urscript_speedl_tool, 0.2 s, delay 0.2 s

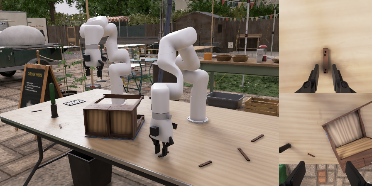R -278 242 1508, 0 100 0, 80 0 -60, 89. L 82 511 1048, 0 100 1, 72 0 -69, 32. Camera 544, -1 23 97, 100 3 0

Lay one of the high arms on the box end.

speedl(in_tool([0.000, 0.000, 0.000, 0.00, 0.00, 0.00]), a=5) # right
rq_move(0) # right
speedl(in_tool([-0.001, 0.002, 0.006, -0.01, 0.00, 0.00]), a=5) # left
rq_move(179) # left
